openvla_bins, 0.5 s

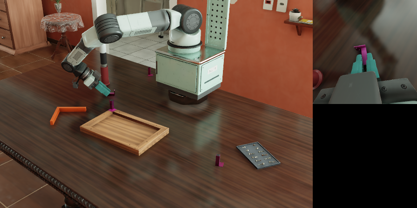R -245 -60 1865, 71 62 34, 3 46 -89, 12. Camera 815, 0 -89 -46

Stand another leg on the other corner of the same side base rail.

128 116 122 125 126 127 0
